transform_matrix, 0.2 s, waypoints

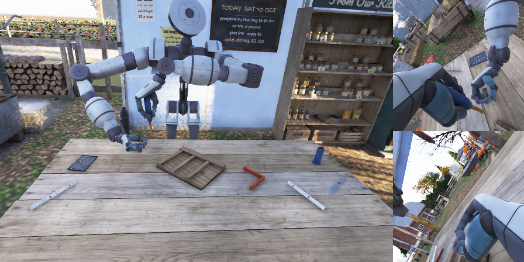R 604 -216 139, 16 99 2, 98 -16 -9, 0, tips 24 49 133, 28 65 135, 9 55 82. L 616 -202 316, 15 14 -98, -22 97 10, 9, tips 23 -37 153, 36 -75 156, 8 -58 153. Base. Camera 1712 -74 750, -90 10 -43, 8 100 5
right matrix: 0.089 0.983 0.163 0.604 -0.032 -0.161 0.986 -0.216 0.995 -0.093 0.017 0.139; gripper: 0.000; thumb: 0.024 0.049 0.133; index: 0.028 0.065 0.135; middle: 0.009 0.055 0.082
left matrix: -0.964 -0.221 0.151 0.616 -0.201 0.970 0.138 -0.202 -0.177 0.102 -0.979 0.316; gripper: 0.009; thumb: 0.023 -0.037 0.153; index: 0.036 -0.075 0.156; middle: 0.008 -0.058 0.153
base: 0.000 0.000 0.000

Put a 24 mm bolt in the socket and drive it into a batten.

right matrix: 0.100 0.980 0.172 0.606 -0.096 -0.162 0.982 -0.203 0.990 -0.115 0.077 0.152; thumb: 0.024 0.051 0.132; index: 0.029 0.063 0.134
left matrix: -0.964 -0.221 0.150 0.615 -0.201 0.970 0.137 -0.201 -0.176 0.102 -0.979 0.317; gripper: 0.000; thumb: 0.031 -0.062 0.145; index: 0.029 -0.049 0.145; middle: 0.008 -0.057 0.153
